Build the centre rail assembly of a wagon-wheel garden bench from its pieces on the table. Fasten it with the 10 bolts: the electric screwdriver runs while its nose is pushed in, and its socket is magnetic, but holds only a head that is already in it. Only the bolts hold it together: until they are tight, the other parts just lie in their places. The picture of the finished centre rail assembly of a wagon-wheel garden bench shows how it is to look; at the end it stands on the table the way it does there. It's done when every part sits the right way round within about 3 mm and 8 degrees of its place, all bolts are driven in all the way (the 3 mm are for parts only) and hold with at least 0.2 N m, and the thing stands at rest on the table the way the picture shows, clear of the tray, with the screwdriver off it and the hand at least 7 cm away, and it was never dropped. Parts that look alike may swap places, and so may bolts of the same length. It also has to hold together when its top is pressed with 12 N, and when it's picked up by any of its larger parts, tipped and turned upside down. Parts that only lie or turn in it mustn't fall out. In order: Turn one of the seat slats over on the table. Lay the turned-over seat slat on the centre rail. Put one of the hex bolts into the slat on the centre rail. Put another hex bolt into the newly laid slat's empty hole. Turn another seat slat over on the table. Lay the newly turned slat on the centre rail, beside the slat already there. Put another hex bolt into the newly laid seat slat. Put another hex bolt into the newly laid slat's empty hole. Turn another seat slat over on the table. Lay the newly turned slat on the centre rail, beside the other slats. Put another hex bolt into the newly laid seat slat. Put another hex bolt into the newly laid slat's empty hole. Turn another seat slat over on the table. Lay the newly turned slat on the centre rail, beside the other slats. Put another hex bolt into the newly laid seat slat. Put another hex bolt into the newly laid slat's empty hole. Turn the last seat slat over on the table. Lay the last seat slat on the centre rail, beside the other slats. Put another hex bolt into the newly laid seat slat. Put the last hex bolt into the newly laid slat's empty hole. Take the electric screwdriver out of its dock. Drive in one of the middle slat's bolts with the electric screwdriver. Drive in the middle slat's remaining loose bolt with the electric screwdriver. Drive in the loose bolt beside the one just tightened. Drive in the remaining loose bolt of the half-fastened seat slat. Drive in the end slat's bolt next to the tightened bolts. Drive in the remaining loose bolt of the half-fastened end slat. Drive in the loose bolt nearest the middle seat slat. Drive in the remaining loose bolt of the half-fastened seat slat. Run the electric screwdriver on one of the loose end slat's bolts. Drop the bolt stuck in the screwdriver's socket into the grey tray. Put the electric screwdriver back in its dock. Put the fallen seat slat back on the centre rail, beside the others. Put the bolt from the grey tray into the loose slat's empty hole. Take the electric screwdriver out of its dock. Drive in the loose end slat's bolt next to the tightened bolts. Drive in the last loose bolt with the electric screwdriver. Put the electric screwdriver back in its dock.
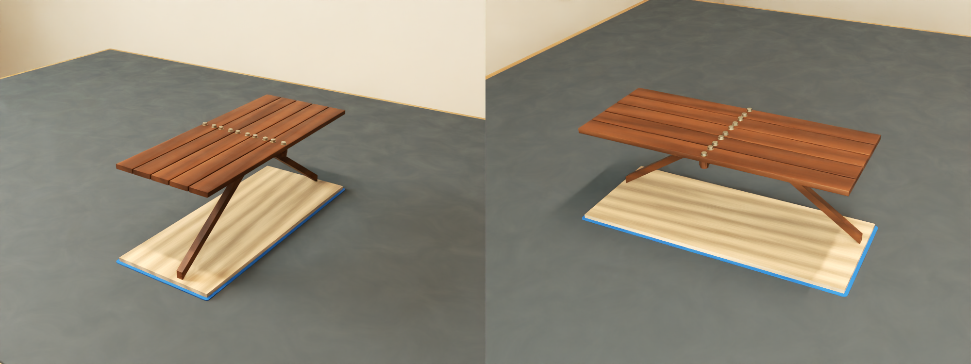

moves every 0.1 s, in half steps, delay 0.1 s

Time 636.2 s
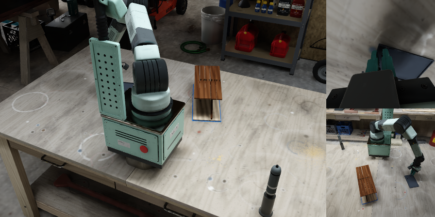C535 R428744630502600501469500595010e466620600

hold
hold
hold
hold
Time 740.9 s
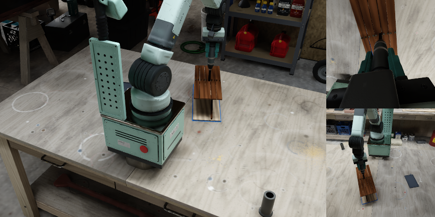C535 R552686616499600500600501493031e518580559

hold
R500502498
R500484498
R498468502
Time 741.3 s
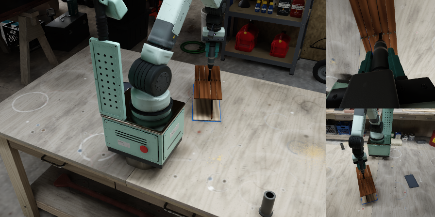C535 R552685616499600500600501493031e518580558

R495470507
R491480514500498498500
R487496517
R487502515
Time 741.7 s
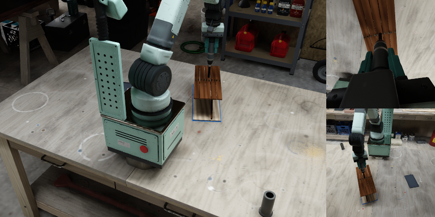C535 R550680618500600500600500493031e516578557

R493502507
hold
hold
hold
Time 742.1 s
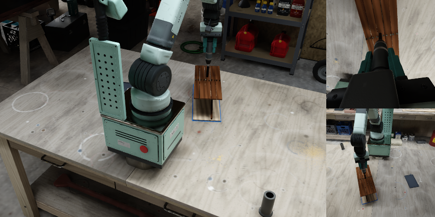C535 R549681619500600500600500493031e515579558

hold
hold
hold
hold
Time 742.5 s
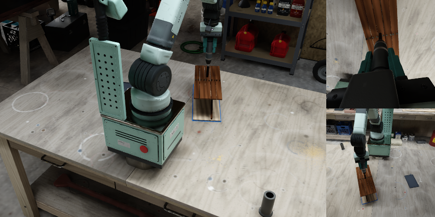C535 R549681619500600500600500493031e515579558

hold
hold
hold
hold
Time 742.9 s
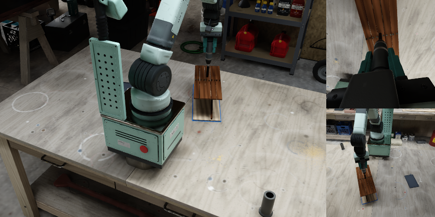C535 R549681619500600500600500493031e515579558

hold
hold
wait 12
R500498498
R496500493
